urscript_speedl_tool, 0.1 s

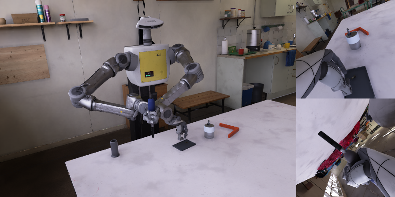R -15 418 980, -7 7 -99, 99 11 -7, 0, tips 23 64 115, 22 42 72, 6 41 72, -10 34 69. L 167 638 1222, 17 98 -12, -61 0 -79, 4, tips 17 -36 123, 19 -66 124, 7 -47 80, -11 -43 71. Base. Camera 1427, -2 29 96, 100 7 0

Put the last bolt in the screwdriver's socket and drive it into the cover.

speedl(in_tool([0.000, 0.000, 0.000, 0.00, 0.00, 0.00]), a=5) # right
rq_move(255) # right
set_thumb([0.000, 0.000, 0.000]) # right
set_index([0.000, 0.000, 0.000]) # right
set_middle([0.000, 0.000, 0.000]) # right
set_ring([0.008, 0.007, 0.010]) # right
speedl(in_tool([0.001, 0.002, 0.005, 0.00, 0.00, 0.00]), a=5) # left
rq_move(245) # left
set_thumb([0.000, 0.000, 0.000]) # left
set_index([0.000, 0.000, 0.000]) # left
set_middle([0.000, 0.000, 0.000]) # left
set_ring([0.000, 0.000, 0.000]) # left
set_base([0.000, 0.000, 0.00])
